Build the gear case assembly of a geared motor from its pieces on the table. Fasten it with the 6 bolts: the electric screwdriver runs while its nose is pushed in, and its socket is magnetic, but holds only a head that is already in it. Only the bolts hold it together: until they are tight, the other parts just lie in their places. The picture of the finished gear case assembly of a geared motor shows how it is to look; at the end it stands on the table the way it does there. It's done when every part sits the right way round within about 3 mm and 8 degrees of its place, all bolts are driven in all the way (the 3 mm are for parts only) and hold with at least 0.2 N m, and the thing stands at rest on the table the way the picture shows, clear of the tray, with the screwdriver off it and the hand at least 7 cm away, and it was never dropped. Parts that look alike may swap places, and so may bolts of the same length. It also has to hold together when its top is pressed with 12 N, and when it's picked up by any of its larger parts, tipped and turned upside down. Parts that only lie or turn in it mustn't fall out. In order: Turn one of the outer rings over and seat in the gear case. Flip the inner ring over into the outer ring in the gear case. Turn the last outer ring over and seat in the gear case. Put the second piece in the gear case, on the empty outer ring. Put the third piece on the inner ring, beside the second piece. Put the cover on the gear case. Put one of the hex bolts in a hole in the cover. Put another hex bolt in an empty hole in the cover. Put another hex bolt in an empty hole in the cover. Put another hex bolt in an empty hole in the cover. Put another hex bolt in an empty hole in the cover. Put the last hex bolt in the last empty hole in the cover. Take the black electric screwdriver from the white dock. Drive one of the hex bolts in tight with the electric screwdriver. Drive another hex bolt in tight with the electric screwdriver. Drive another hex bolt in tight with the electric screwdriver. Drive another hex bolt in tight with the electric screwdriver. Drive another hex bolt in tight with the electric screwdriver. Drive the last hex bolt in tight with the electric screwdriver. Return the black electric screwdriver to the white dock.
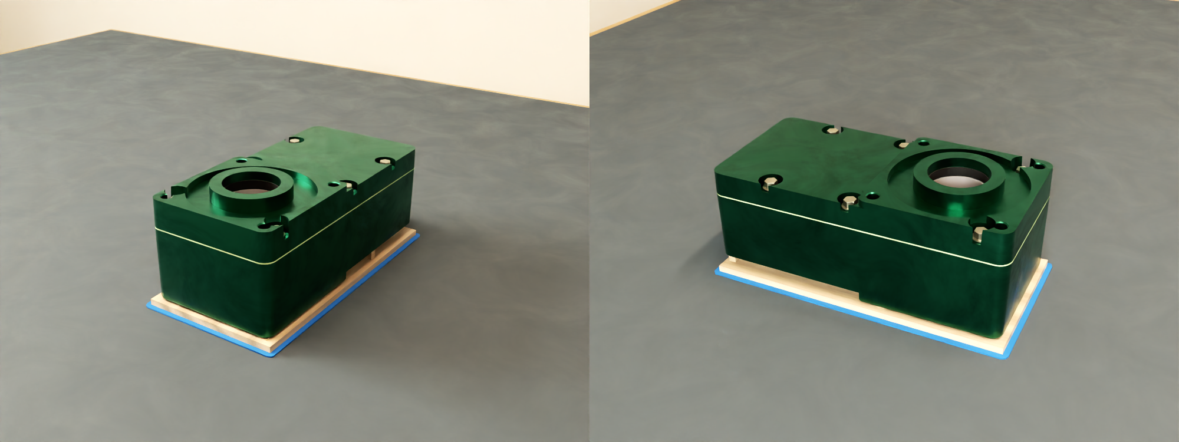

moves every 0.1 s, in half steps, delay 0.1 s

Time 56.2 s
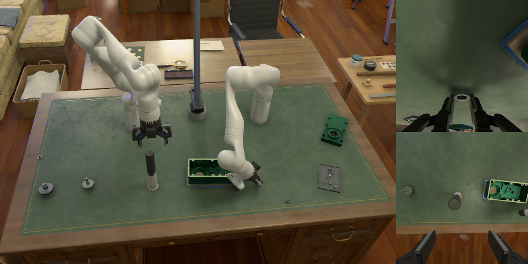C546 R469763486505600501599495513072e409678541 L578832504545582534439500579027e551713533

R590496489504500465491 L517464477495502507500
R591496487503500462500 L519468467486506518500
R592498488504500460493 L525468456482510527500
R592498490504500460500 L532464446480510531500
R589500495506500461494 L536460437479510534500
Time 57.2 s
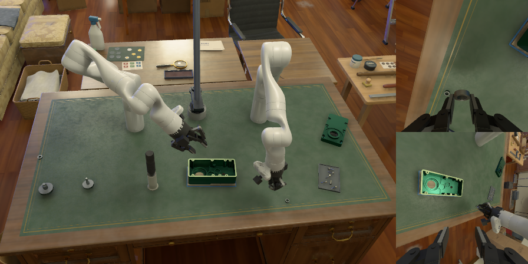C546 R516762486564576509576435510047e399694522 L592813479508600504451500587027e588690542

R586500533505500459492 L523454462482512536500
R585500539504500460500 L519454471482510536500e583482525
R583496545504500460500 L514454482484510537500
R582496548504500460500 L511454494484510537500
R575496543504500460500 L508456506486510538500
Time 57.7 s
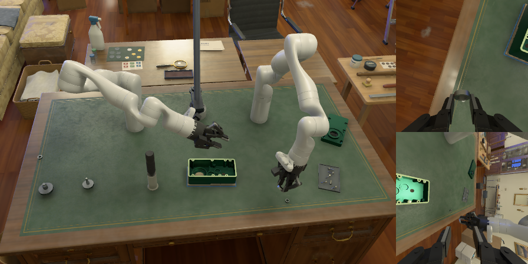C546 R538762495586550512549413506039e396711509 L598801471478597490460501592027e609686549

R567496538506500461500 L502458516487510540500
R559500530505502467500 L498456525487512540500
R560504528502500479500 L496456535488512538500
R561506526 L490454548490512539500
R557512520 L485452559491512540500
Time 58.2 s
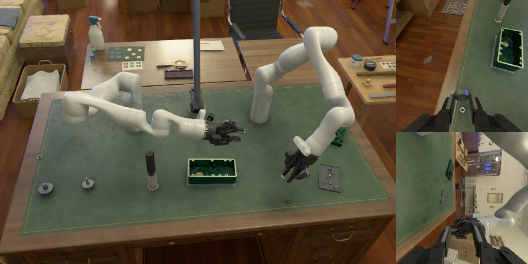C546 R555762503596526513526403503039e402729497 L598789477447583482469501595027e628684560

R547512512 L483454569491512540500
R536510507 L483456575491512542500
R522506501 L482458577493512543500
R511502500 L483456575493512541500
L478458567495512541500
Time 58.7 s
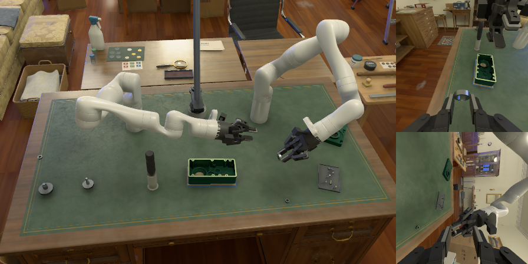C546 R564764506596526513526403503039e410729495 L594777495421559482479501598027e641684572

R500500500 L479468554495512541500
L475476542498512536500
L470480533499508523500
L458482526
L451488518e474480504
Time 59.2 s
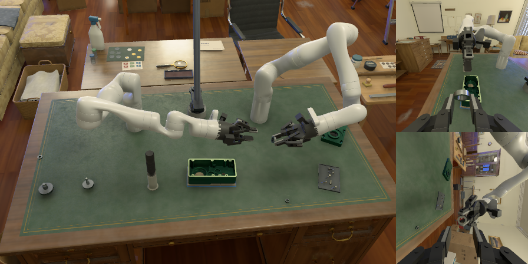C546 R564764506596526513526403503039e410729495 L587770507407535487486501599027e649688574

L450492509
L461498500
L476500496
hold
hold
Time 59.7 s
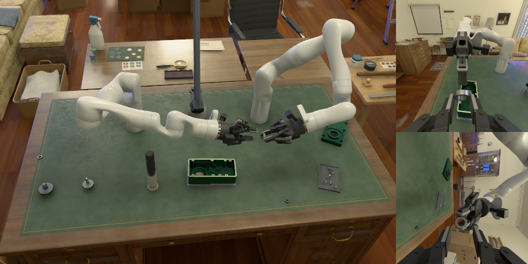C546 R564764506596526513526403503039e410730494 L578768508407535487487500599027e645686573

L500500500
hold
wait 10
R508502501
R520508500
R530510502501500498500
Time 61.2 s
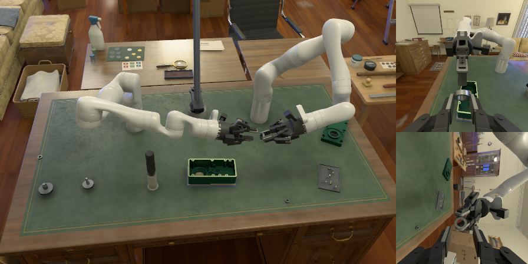C546 R565764506596526513526403503039e412730494 L578768508407535487486500599027e645686573

R530510502
R525508502
R521506502
R513504499
R507500503
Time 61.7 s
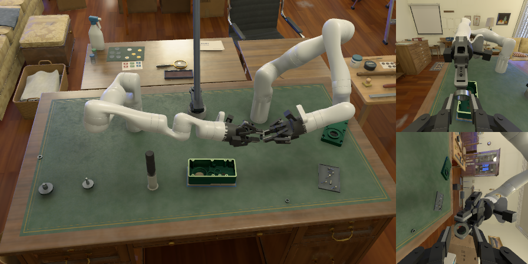C546 R572767506596525513525403503039e419732492 L578768508407535487487500599027e645686573

hold
hold
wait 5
R498500499
R496500498
hold
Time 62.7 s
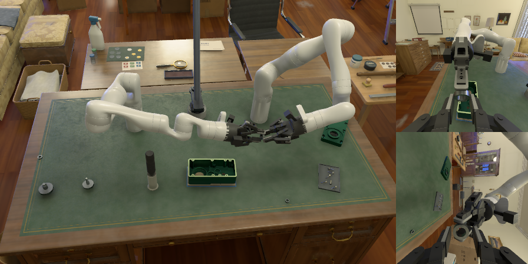C546 R572767506596525513525403503039e418732492 L578768508407535487486500599027e645686573

R498500499
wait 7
R500502500
hold
R502502501
hold
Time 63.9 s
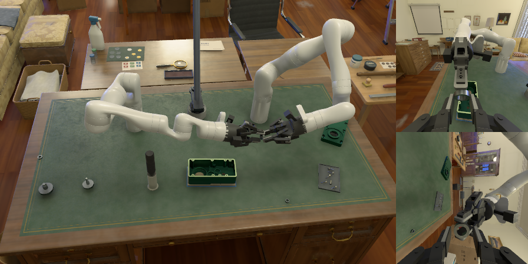C546 R572767506596525513525403503039e418732492 L578768508407535487486500599027e645686573

hold
hold
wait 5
R498500499
hold
hold
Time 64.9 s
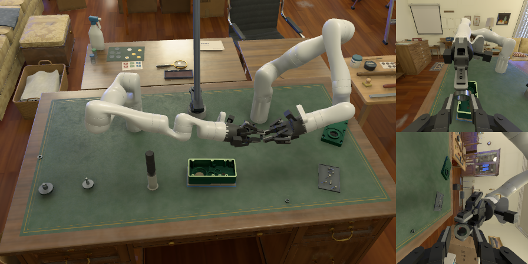C546 R572767506596525513525403503039e418732492 L578768508407535487486500599027e645686573

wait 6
R500500500500500500485
hold
hold
hold
hold
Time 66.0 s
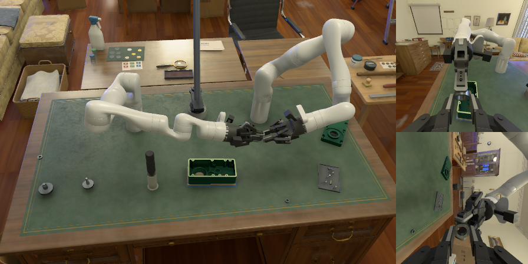C546 R572767506596525513525403503027e418732492 L578769508407534487486500599027e645686573

hold
R500500500500500500495
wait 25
L500500500499500502515
L500500500499500502512
hold
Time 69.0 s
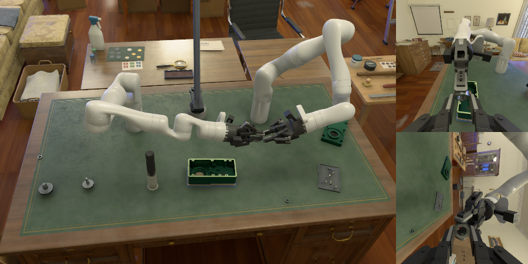C546 R572767506596525513525403503027e418732492 L578769508407534487487500599028e646686573

hold
hold
hold
hold
R489496500 L510502502
R471490496 L526506505
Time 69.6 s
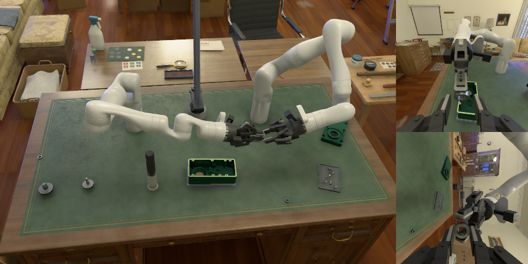C546 R571767506596525513525403503027e417732492 L578769508407534487487501599039e646686573

R457478494498500504500 L545512506
R456468496497500512500 L555514509
R456452501498498521500e477384562 L548508510500500496500
R453436504497498527500 L528496512502500490500
R451428503495498531500 L503484512503500482500
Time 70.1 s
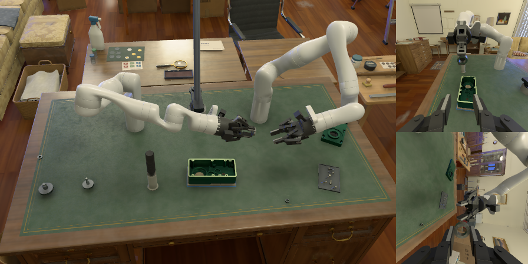C546 R559757505592537512536407505027e409712504 L589770510408537487486500599039e649687576

R454436506495496533500 L487476514504500476500
R453446504496496533500 L475468518504502471500
R455466502495496531500 L469462521504502467500
R458490501495498531500 L467456527505500463500
R464520502495498533500 L467456527504500460500
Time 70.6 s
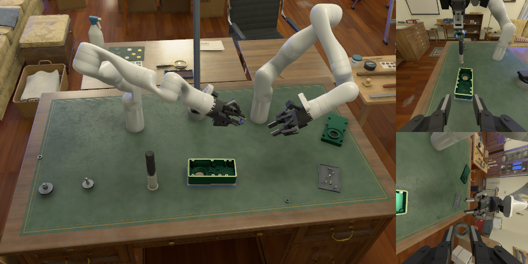C546 R548746507578561512560421510027e412688524 L583762515421560489486500599039e627672587

R469540502495496537500 L472464525504500460500
R471568503493496541500 L481476520505500463500
R471592501491498540500 L488484517505502463500
R469606502492498538500 L501492513506502461500
R465608500492498538500 L510500511506500461500
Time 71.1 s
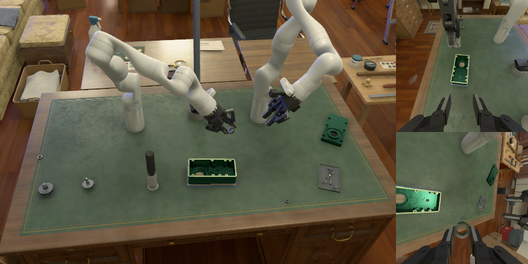C546 R540764507554584510582445516027e425683528 L579756520446584493487500599039e607665599

R467604501492498538500 L525510507503500462500
R469604506491496540500 L533520504503500462500
R469602506491496540500 L544530499504500460500
R472602505490498537500 L549540497506500461500
R472594503490498537500 L553546493505500463500
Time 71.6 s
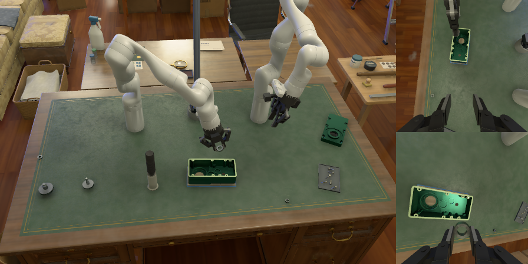C546 R531791507522597505595477521027e443686526 L589762521477597496486500599039e603664600

R477584503490496537500 L551546492505500463500
R484570502492496529500 L542536494505500469500
R488566503494498519500 L529526497502500479500
R490564502496500509500 L515514500500500489500
R492564503
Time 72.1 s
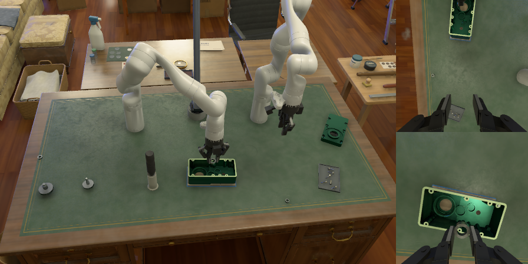C546 R527810508501600499597499523027e459693524 L598770520499600500486500599039e604665594

R494566504 L500502500501500498500
R495564502 L500500500
R497552503
R497538501
R501520503
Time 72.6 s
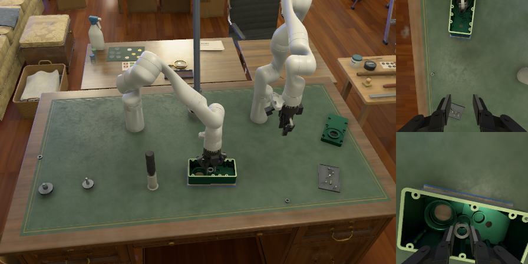C546 R526825509501600499597500523027e463698520 L598770520499600500486500599039e604665594

hold
hold
hold
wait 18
R500502500502500501500
R501510498
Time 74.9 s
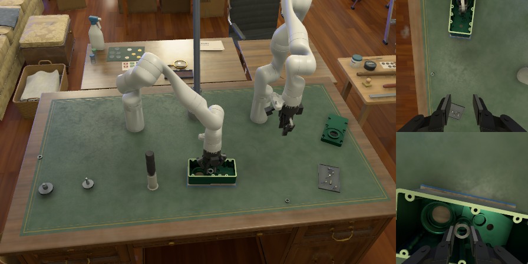C546 R526826509501600499597500523027e464699519 L598770520499600500486500599039e604665594

R503518497503500499500
R503518497
R501510498
R500508500500500500500
R501510503
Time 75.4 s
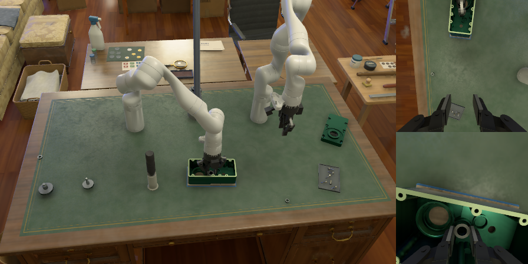C546 R526829508501600501597499523027e464701518 L598770520499600500486500599039e604665594

R500508500
hold
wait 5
R500504500500500500514
R500504500500500500507
hold
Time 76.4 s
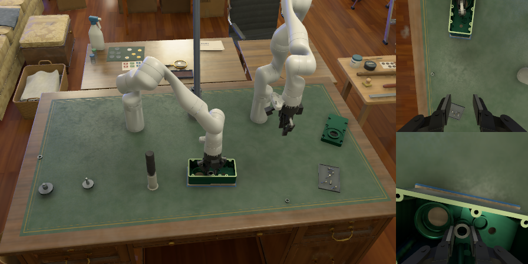C546 R526830508500600501597500523028e465702518 L598770520499600500486500599039e604665594

hold
hold
hold
hold
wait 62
R502490501 L502510494500504496500
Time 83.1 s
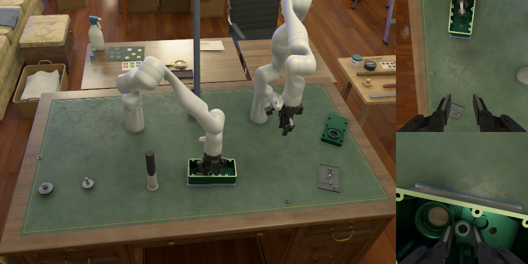C546 R526830508500600500597500523034e465702518 L598770520499600500486500599039e604665594

R504470502 L507526483501508492500
R502440496 L512546468502512486500
R496414494 L514560452501518478496
R482412490500504500500 L514570443500522474500
R469424487502508501500 L514576438499524471500
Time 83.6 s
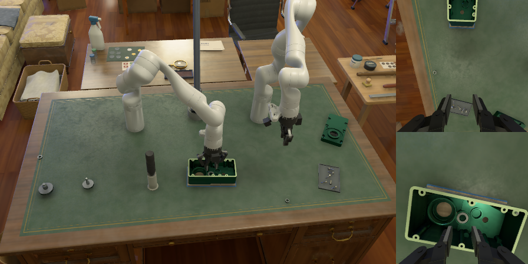C546 R525814507501600500597499522034e459694522 L601782511514599501499499600036e606669579

R449440476502516501500 L515580435497524471500
R434444467500524500500 L516584433495526472500
R422448460500530500500 L518586434493526471500
R419448456502530501500 L516584437493526471500
R416448457502530501500 L514580438492524473500
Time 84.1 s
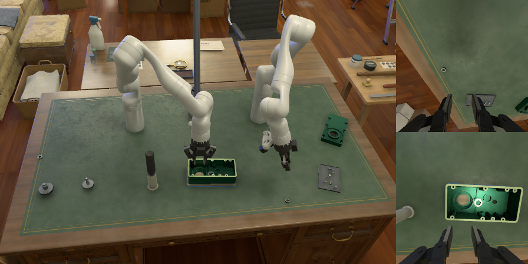C546 R508799499501600500600499502034e443685528 L606804494537592493521499598035e600680555

R413448460502528501500 L512576438490524474500
R413448460500528500500 L509568443489522476500
R413448460500528500500 L508556456490520478500
R413448460499530502500 L507548468492516483500
R407450458501530503500 L503552477495508491493
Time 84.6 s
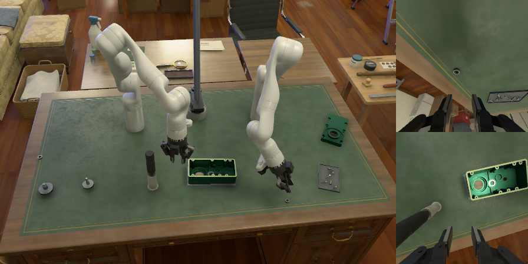C546 R485785488501600500597499476034e429678537 L609821481552583479537500593035e588692540

R407450458502528501500 L504550486
R410446457500528500500 L504540491
R422448464500526500500 L502524496
R428456469502524501500
R445468476502518501500 L500502500
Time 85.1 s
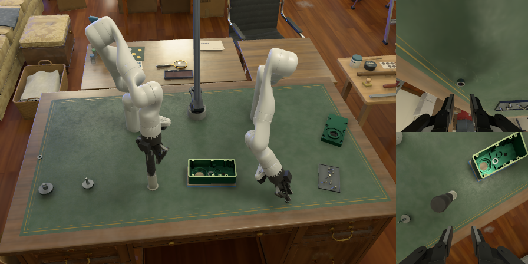C546 R464772478501600500588499453034e421675542 L609829479553582478538500593028e586698535

R463480484499512502500
R482490492499506502500
hold
hold
hold
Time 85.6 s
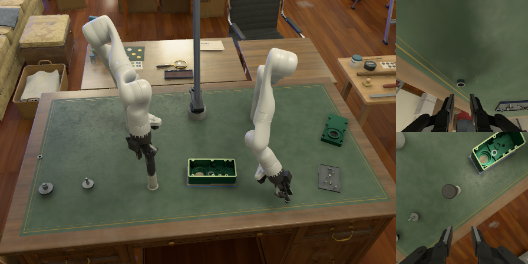C546 R458769476501600500585499448034e419675543 L610829479553582478538500592028e586697535

hold
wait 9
L500504500
L499514497
L499522497
L499522497
